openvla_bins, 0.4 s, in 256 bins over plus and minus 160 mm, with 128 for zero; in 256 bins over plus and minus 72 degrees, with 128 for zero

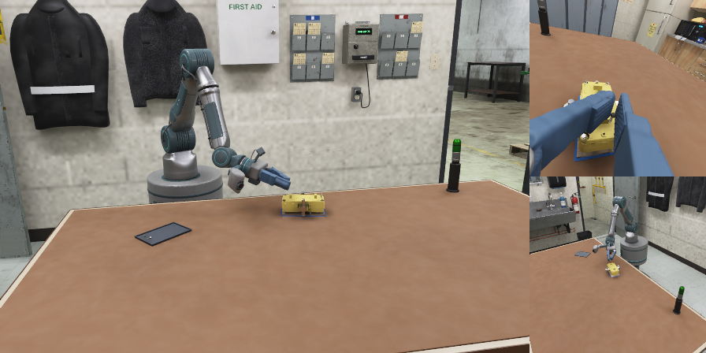R 76 27 1478, 88 38 -27, -39 29 -87, 6. Base. Camera 550, -2 -96 -28

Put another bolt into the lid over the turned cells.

128 136 131 128 128 128 0 128 128 128
